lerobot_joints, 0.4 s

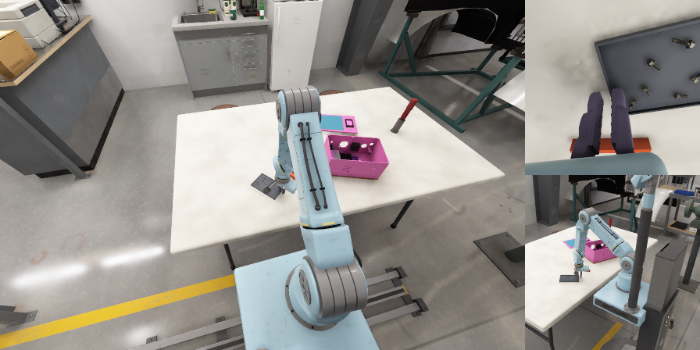R joints 5 56 -3 113 10 12 29, 512 -55 781, 0 0 -100, 78 63 0, 11. Torso joints 581. Base. Camera 14 166 1563, 61 -16 -78, -25 -97 0
{"j1.pos": 4.8, "j2.pos": 56.4, "j3.pos": -2.8, "j4.pos": 113.4, "j5.pos": 9.6, "j6.pos": 12.1, "j7.pos": 29.3, "grip.pos": 15, "t1.pos": 581.2, "forward.pos": 0.0, "left.pos": 0.0, "turn_left.pos": 0.0}

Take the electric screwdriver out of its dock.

{"j1.pos": 4.1, "j2.pos": 52.9, "j3.pos": -3.7, "j4.pos": 114.5, "j5.pos": 8.8, "j6.pos": 15.1, "j7.pos": 28.7, "grip.pos": 15, "t1.pos": 581.3, "forward.pos": 0.0, "left.pos": 0.0, "turn_left.pos": 0.0}
